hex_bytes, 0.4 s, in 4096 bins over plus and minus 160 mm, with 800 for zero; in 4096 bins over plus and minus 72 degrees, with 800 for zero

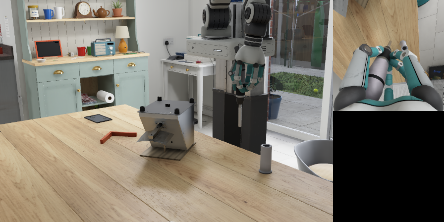R 266 267 1359, -14 99 4, 79 14 -60, 17, tips 0 -32 149, 15 -3 145, 6 5 140, -5 9 141, -17 3 145. Base. Camera 571, -1 24 97, 100 2 0

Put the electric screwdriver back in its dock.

91EBCB8CD7F67E775AFCC800800800800800800800800800800800800800800800800800800
